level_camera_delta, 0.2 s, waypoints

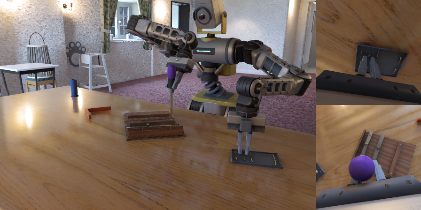R 56 211 1098, -38 86 -34, -66 0 75, 29. L 277 367 805, 0 100 0, 95 0 -30, 10. Base. Camera 1151, 0 26 97, 100 0 0

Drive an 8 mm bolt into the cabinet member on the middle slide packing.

R499502500500500500471 L501504499
